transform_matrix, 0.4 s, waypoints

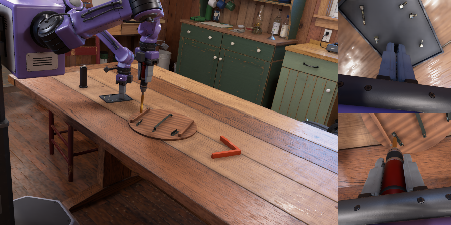R 465 -198 212, 0 0 -100, 15 -99 0, 31. L 545 82 21, 0 0 -100, 76 64 0, 6. Base. Camera -372 -1288 639, 62 68 -38, 76 -63 12
right matrix: 0.988 0.154 -0.002 0.465 0.154 -0.988 -0.003 -0.198 -0.002 0.003 -1.000 0.212; gripper: 0.031
left matrix: -0.645 0.764 -0.002 0.545 0.764 0.645 -0.002 0.082 -0.001 -0.003 -1.000 0.021; gripper: 0.006
base: 0.000 0.000 0.000

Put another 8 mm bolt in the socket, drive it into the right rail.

right matrix: 0.988 0.154 -0.001 0.464 0.154 -0.988 -0.003 -0.197 -0.002 0.003 -1.000 0.213; gripper: 0.000
left matrix: -0.646 0.764 -0.002 0.543 0.764 0.645 -0.003 0.096 -0.001 -0.003 -1.000 0.016; gripper: 0.003
